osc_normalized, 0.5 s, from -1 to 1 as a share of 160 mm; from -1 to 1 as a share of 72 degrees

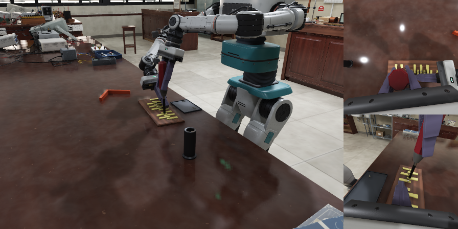R 500 3 34, -5 82 -58, 100 6 0, 0. L 545 57 146, 31 3 -95, 9 -100 0, 33. Base. Camera 973 1037 489, -40 -82 -40, -90 44 0

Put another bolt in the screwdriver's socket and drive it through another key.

[-0.001, -0.011, 0.056, -0.004, -0.001, 0.000, 1.00, -0.070, 0.156, 0.252, -0.047, -0.002, -0.001, 1.00, 0.000, 0.000, 0.000]
